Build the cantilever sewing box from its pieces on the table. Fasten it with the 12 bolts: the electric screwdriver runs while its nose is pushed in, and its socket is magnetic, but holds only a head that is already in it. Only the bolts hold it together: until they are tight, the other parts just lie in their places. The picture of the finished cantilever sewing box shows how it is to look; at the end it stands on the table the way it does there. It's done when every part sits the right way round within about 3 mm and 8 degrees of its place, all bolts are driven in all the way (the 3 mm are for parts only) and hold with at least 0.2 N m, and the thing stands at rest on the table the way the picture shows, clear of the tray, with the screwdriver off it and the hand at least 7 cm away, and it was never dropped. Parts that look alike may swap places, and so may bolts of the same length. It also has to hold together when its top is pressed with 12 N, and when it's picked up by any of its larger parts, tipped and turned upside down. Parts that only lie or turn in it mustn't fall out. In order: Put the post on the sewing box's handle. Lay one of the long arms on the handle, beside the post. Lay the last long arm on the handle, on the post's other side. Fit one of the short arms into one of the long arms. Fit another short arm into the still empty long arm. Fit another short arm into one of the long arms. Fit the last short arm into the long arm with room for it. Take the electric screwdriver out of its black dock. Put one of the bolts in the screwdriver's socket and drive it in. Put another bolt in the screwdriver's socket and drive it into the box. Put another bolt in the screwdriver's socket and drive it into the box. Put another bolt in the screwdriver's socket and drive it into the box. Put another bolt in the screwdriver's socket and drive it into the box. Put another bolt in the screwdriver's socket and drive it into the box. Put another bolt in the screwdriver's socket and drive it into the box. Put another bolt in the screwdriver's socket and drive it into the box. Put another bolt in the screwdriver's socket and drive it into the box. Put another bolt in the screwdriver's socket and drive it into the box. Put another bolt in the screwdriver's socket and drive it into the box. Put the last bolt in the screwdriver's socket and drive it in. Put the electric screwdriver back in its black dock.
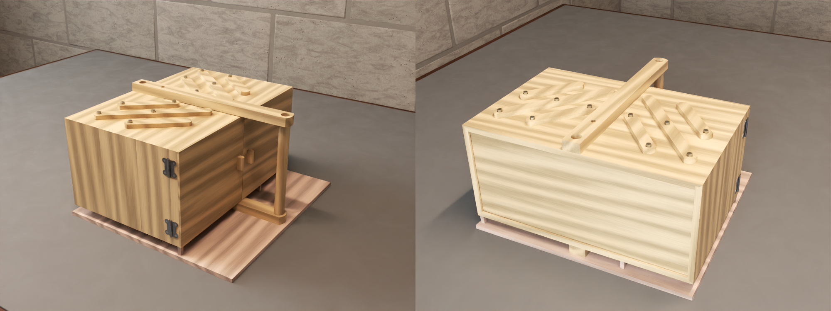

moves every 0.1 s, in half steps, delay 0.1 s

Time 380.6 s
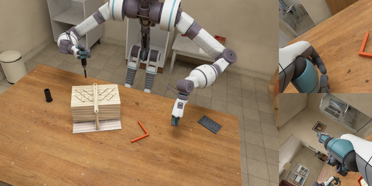C541 R449676540599490499498497400000t586616598i532554587m507546574e382719675 L577762481496600499514501599000t524453633i527430635m509446592e673695582

L453570491496470507500
L462560493497474505500e445576506
L471550494497480503500
L481534493499488502500
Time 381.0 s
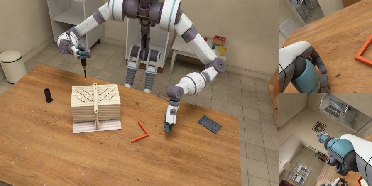C541 R449676540599490499498497400000t586616598i532554587m507546574e382719675 L568775479491599497494503600000t524453633i527429635m509446592e661715584

L491522497498494501500
hold
hold
L501500502
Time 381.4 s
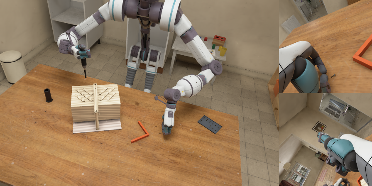C541 R449676540599490499498497400000t586616598i532554587m507546574e382719675 L566779478490599495490504599000t524453633i527430635m509446592e656720584

hold
hold
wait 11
L498502499
L495506497500502500500
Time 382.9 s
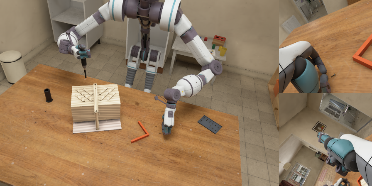C541 R449676540599490499498497400000t586616598i532554587m507546574e382719675 L566779478490599495490504599000t524453633i527430635m509446592e656720584

L491510497500504500500
L488514495500506500500
L486518494500506500500
L486520494
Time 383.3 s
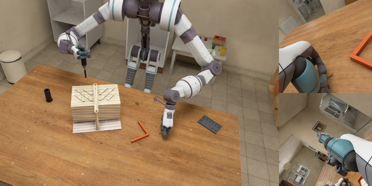C541 R449676540599490499498497400000t586616598i532554587m507546574e382719675 L564781478490599496493504600000t524453633i527430635m509446592e655721584

L488516495500504500500
L495514497
L500510500
L501508502
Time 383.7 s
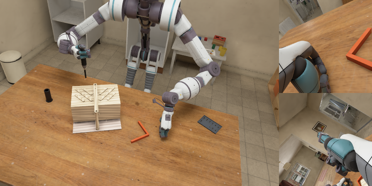C541 R449676540599490499498497400000t586616598i532554587m507546574e382719675 L562785477490599496495503600000t524453633i527430635m509446592e653723583

L502504501
hold
L500500500
hold
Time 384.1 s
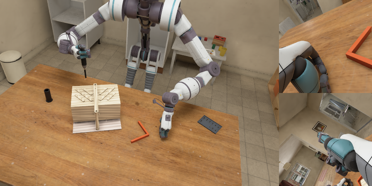C541 R449676540599490499498497400000t586616598i532554587m507546574e382719675 L562786477490599496495504600000t524453633i527430635m509446592e653723583

Lt500501501
hold
L500502500
L500506500
L500508500
hold
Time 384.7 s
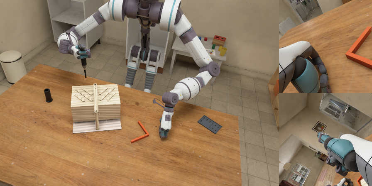C541 R449676540599490499498497400000t586616598i532554587m507546574e382719675 L562786477490599496495504600000t524453633i527430635m509446592e653724583

Lt499501501
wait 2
Lt500499501i500502500
Lt500496501i500505501
hold
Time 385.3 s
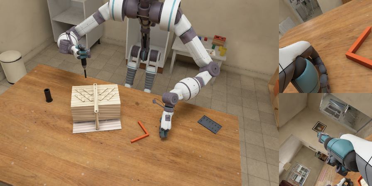C541 R449676541599490499498497400000t586616598i532554587m507546574e382719675 L562786477490599496495504600000t524453633i527430635m509446592e653724583

hold
Lt500500499i500502499
Lt501498498i501504498m500500498
Lt501497498m500501496
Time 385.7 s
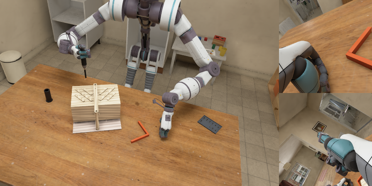C541 R449676540599490499498497400000t586616598i532554587m507546574e382719675 L562786477490599496495504600000t524450633i528433636m509446592e653724583

L499504502
L499500502m500500496
L499494502m500500496
L501486502t500498499m500500496
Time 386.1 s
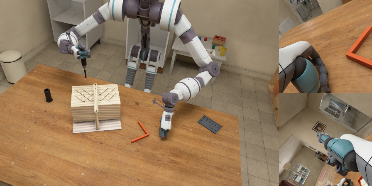C541 R449676540599490499498497400000t586616598i532554587m507546574e382719675 L562786477490599496495504600000t524450632i528434635m509446588e653724583

L500478500m500500496
L500478500m500499497
L500488500
hold
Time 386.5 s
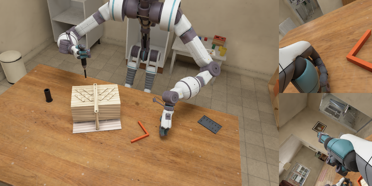C541 R449676540599490499498496400000t586616598i532554587m507546574e382719675 L562782477490599496495504600000t524450633i528435635m509446583e653723583

hold
L500500500
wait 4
R506498498 L500498500501500502500
R517498495501498502500 L496494499504500505500
